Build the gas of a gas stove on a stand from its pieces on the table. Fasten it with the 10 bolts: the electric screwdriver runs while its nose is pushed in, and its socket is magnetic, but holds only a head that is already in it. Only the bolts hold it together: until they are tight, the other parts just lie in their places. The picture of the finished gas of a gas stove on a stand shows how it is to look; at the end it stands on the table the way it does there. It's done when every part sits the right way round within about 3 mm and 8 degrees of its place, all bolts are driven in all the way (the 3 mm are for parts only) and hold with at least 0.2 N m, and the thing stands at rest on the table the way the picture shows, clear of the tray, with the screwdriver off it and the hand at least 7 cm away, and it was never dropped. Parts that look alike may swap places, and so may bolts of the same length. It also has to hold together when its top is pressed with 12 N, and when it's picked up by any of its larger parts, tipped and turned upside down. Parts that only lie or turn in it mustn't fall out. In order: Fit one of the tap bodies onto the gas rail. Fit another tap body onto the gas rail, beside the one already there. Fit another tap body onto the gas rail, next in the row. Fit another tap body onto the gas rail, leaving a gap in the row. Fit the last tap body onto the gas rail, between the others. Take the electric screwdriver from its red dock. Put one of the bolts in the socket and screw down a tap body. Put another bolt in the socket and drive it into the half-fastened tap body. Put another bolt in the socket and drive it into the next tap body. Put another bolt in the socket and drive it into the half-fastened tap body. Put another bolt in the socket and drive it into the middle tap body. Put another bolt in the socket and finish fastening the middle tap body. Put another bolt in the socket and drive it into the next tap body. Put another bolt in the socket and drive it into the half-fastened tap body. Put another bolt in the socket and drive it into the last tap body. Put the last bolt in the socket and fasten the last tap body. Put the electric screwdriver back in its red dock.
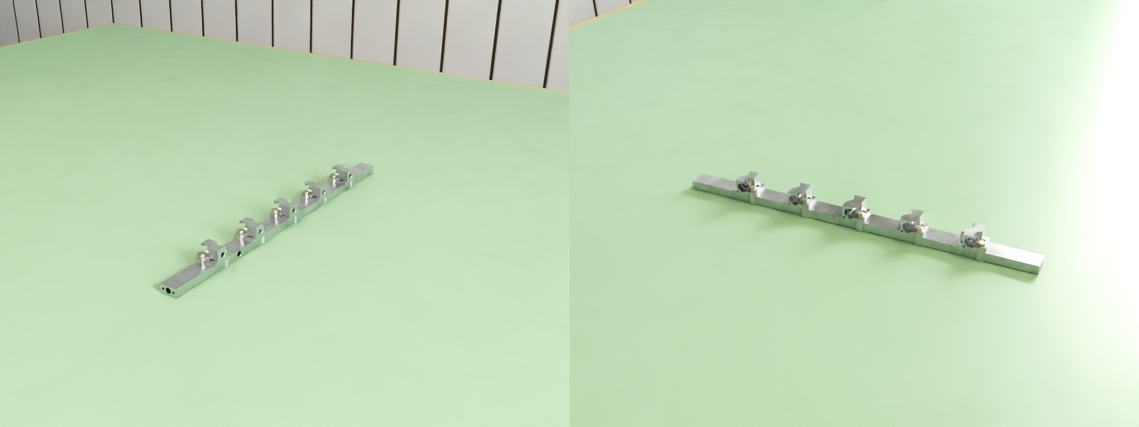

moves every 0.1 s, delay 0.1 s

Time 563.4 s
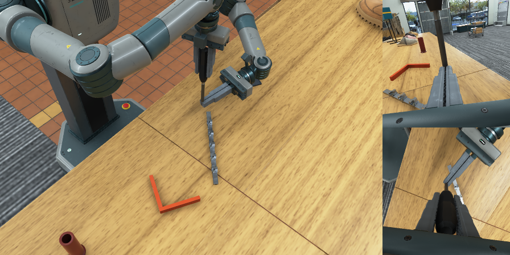C553 R509692449500600500591500458028e444642398 L509728449419512442442500581002e538702567

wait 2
L498499500500500500514
L498499500500500500509
hold
R498498500500500500500
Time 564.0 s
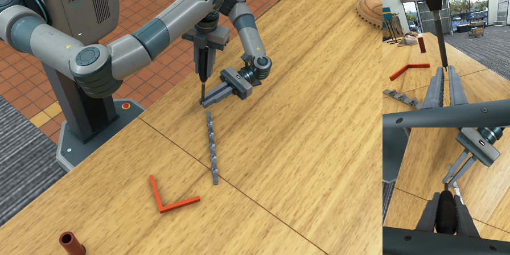C553 R510692449500600501591500458028e443642398 L509728449419512442442500581011e538702567

L499499500
hold
hold
L501499501
L504500502
